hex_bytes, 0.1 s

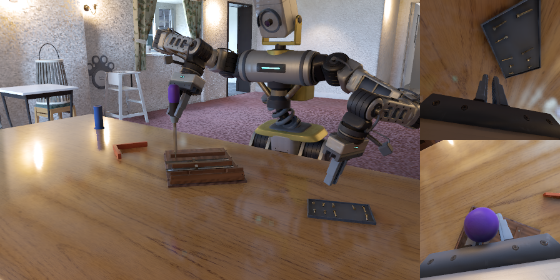R -108 200 1069, -38 86 -34, -66 0 75, 29. L 311 335 860, -23 96 18, -78 -7 -62, 11. Base. Camera 1151, 0 26 97, 100 0 0

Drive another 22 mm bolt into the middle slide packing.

800800800800800800FFF86D7E57E883B88B98BE77800800800
